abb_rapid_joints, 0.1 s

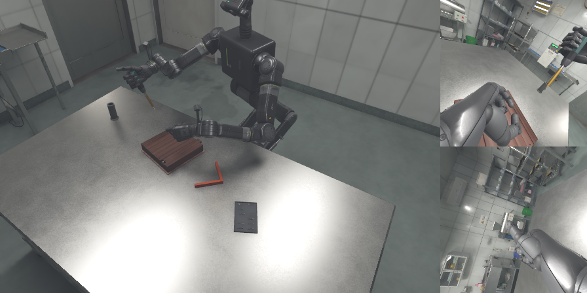R joints 65 17 -41 96 13 -49 145, 674 -6 386, 53 83 19, 83 -46 -32, 0, tips 66 94 79, 22 47 74, 5 41 71, -12 38 69, -29 44 72. L joints 42 32 -16 89 86 -66 31, 561 138 162, -19 -87 -45, -98 18 7, 5, tips 18 -32 107, 18 -62 108, 6 -44 74, -10 -40 64, -21 -39 59. Torso joints 229. Base. Camera 1043 1159 1059, -43 -59 -68, -81 59 1
T_ROB_R: MoveAbsJ [65.1,17.0,-40.6,95.5,13.3,-48.7,145.5], vmax, fine, tool0;
T_ROB_R: g_MoveTo 0.0;
T_ROB_R: Set_thumb [66.1,94.4,79.3];
T_ROB_R: Set_index [21.9,47.2,74.5];
T_ROB_R: Set_middle [5.0,40.5,71.3];
T_ROB_R: Set_ring [-11.9,37.6,68.8];
T_ROB_R: Set_little [-28.9,44.3,72.2];
T_ROB_L: MoveAbsJ [41.6,32.0,-16.3,89.2,86.3,-66.5,30.8], vmax, fine, tool0;
T_ROB_L: g_MoveTo 5.4;
T_ROB_L: Set_thumb [17.6,-32.4,106.6];
T_ROB_L: Set_index [17.9,-61.8,107.7];
T_ROB_L: Set_middle [6.5,-43.8,74.2];
T_ROB_L: Set_ring [-9.7,-40.5,64.5];
T_ROB_L: Set_little [-21.1,-38.9,59.4];
Set_torso [229.4];
Set_base [0.0,0.0,0.0];

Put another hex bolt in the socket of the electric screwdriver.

T_ROB_R: MoveAbsJ [63.1,20.3,-39.9,101.8,8.0,-55.1,147.1], vmax, fine, tool0;
T_ROB_R: Set_thumb [64.6,95.3,79.3];
T_ROB_R: Set_index [22.0,46.8,71.9];
T_ROB_R: Set_middle [5.1,43.1,67.4];
T_ROB_R: Set_ring [-12.1,39.1,64.5];
T_ROB_R: Set_little [-28.9,44.8,71.7];
T_ROB_L: MoveAbsJ [43.4,32.9,-17.2,88.3,88.6,-70.4,21.6], vmax, fine, tool0;
T_ROB_L: g_MoveTo 5.5;
T_ROB_L: Set_thumb [17.6,-32.4,106.9];
T_ROB_L: Set_index [17.5,-61.8,107.7];
T_ROB_L: Set_middle [6.4,-43.8,73.8];
T_ROB_L: Set_ring [-9.7,-40.5,65.9];
T_ROB_L: Set_little [-21.3,-38.9,59.1];
